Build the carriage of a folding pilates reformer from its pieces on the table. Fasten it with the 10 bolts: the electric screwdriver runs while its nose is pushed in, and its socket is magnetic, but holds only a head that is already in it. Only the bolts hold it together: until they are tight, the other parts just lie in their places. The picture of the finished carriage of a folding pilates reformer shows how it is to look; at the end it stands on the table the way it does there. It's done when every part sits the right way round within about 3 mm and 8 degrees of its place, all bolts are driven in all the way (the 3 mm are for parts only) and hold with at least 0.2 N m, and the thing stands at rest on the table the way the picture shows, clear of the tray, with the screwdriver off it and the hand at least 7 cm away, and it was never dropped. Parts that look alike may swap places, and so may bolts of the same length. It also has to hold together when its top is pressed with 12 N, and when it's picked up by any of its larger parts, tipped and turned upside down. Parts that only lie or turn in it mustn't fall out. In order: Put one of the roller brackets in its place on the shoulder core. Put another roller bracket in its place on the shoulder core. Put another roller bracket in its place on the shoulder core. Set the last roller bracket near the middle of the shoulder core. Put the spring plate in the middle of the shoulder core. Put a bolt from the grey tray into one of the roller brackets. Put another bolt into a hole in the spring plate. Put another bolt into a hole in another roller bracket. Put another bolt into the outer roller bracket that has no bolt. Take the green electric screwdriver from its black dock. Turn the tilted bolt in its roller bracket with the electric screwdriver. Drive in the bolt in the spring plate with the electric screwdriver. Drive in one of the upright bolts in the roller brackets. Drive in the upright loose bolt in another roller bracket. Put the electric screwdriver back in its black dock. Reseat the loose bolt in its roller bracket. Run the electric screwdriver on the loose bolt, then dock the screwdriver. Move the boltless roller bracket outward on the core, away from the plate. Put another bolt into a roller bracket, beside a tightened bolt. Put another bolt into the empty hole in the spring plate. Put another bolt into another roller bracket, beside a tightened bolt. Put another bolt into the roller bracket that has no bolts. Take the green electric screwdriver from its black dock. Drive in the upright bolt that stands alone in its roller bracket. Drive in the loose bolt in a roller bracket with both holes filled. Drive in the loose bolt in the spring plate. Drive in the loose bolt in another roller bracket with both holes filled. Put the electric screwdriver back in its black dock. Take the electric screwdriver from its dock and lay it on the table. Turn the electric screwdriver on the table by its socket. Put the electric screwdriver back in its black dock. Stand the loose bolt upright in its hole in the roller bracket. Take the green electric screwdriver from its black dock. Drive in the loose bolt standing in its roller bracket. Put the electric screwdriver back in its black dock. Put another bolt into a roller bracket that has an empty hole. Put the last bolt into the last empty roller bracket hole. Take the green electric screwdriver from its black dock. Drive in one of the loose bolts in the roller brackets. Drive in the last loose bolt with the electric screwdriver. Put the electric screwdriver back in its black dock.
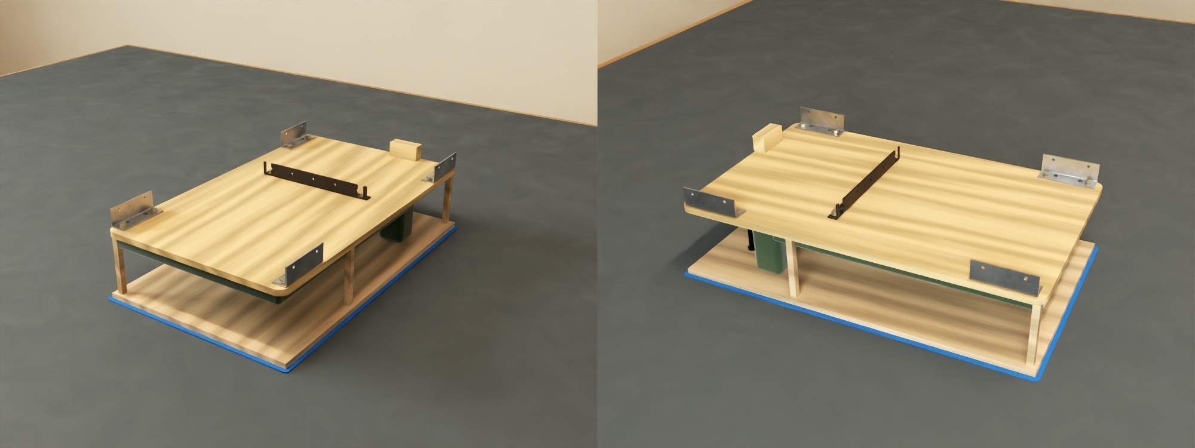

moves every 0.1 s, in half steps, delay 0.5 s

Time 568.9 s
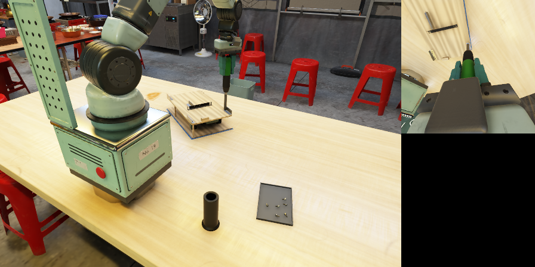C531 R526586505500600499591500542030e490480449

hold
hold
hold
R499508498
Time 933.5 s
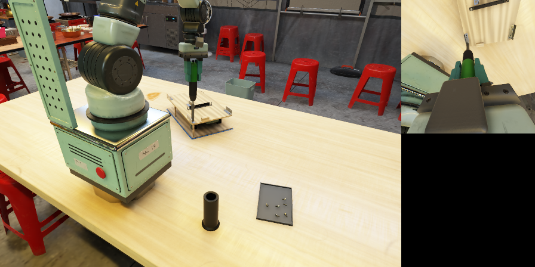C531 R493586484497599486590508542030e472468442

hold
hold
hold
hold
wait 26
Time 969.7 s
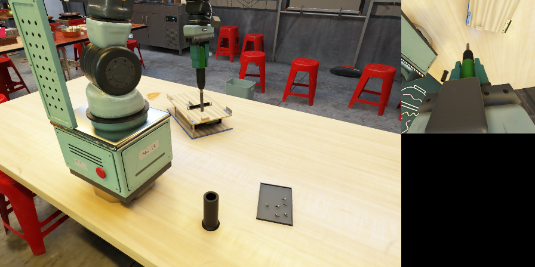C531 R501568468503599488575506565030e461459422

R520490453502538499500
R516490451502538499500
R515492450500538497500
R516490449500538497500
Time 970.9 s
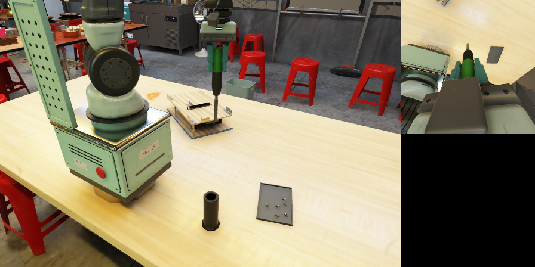C531 R513562438498600490599501488030e454457412

R505498448502540499500
R504498446502538499500
R501500449499538498500
R499502450499538498500
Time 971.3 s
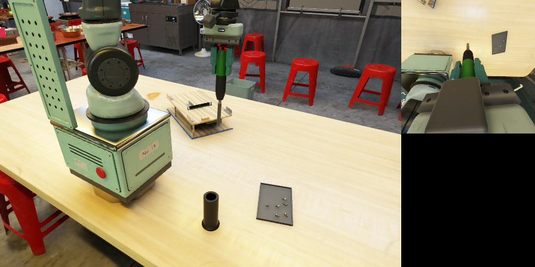C531 R515561428497600492592499461030e453457410

R499504453500538497500
R497504454500538497500
R496504453500540497500
R496504453500540497500
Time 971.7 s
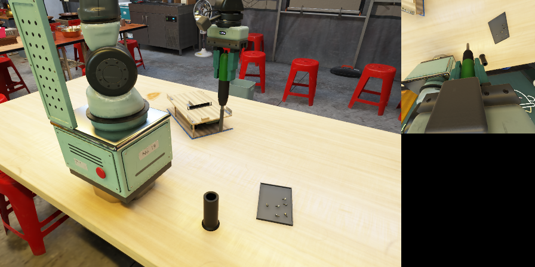C531 R516561417496600494578499437030e452457408

R495504454502538499500
R495506454502538499500
R493506453500538497500
R492504454499538498500
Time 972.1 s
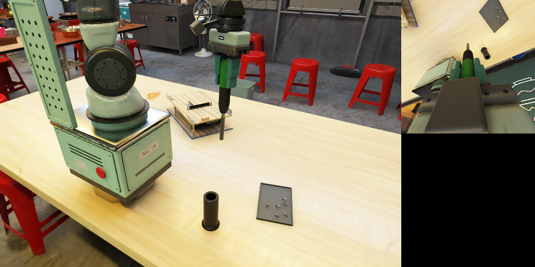C531 R516562407496600495557498418030e451457407

R492504454499538498500
R492508454502538499500
R490510453502538499500
R488510452500538497500
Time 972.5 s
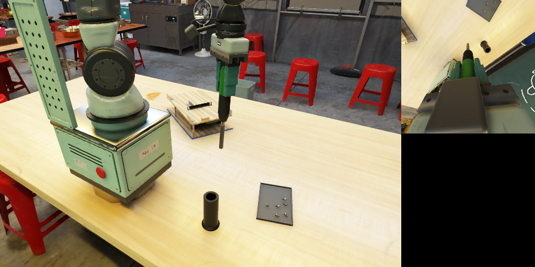C531 R515564397497600497532498405030e451457406

R487510455500538497500
R487512458500540497500
R486514459500540497500
R481516460500538497500
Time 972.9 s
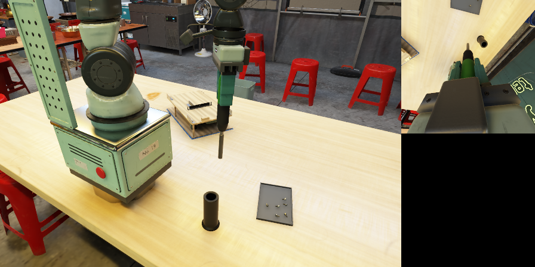C531 R513565387497600498504498400030e452457405

R483518462502536499500
R485522465500532500500
R488522471500526500500
R490518479499520498500
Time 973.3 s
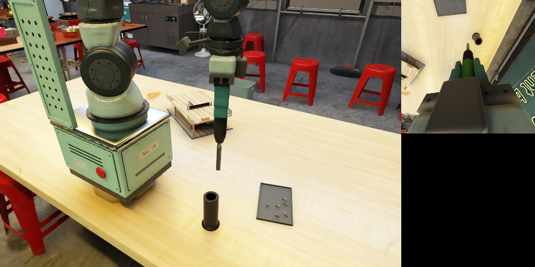C531 R510568378499600499476499403030e454457403

R494514490499514498500
R498510494
hold
hold
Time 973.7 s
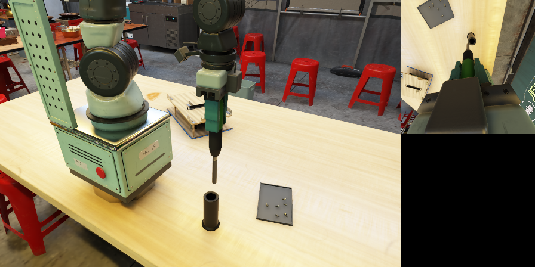C531 R507573370499600500453499412030e458458402

hold
R500500500
hold
hold
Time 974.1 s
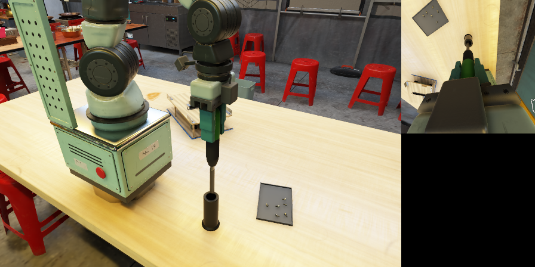C531 R506576368500600499446499416030e460458402

hold
hold
hold
hold
hold
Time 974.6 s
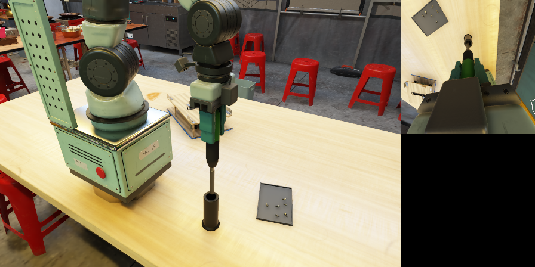C531 R506576368500600499446499416030e460458402

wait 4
R500502500
R499506498
R499514498
R499524498
R499534498
R499542498
R500548500
R502556499
R502556499
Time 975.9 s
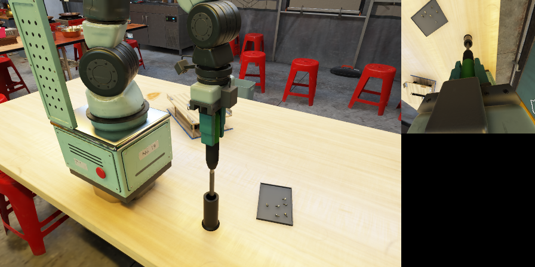C531 R506578368500600499446499416030e464459401

R500554500
R501544502
R501532502
R500520500
